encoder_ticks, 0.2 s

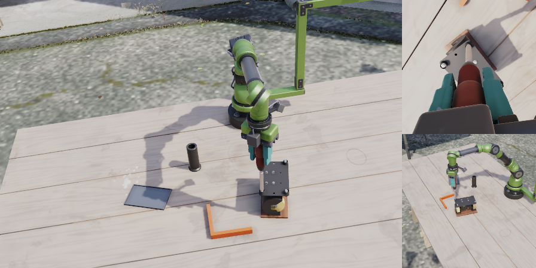R joints 14 37 16 54 -45 110 4, 513 -55 256, 0 0 -100, -65 -76 0, 35. Camera 1516 -245 1210, -77 2 -64, 11 99 -11
2209,2470,2231,2663,1536,3295,2093,35

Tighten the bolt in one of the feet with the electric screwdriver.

2212,2469,2232,2676,1544,3279,2101,0
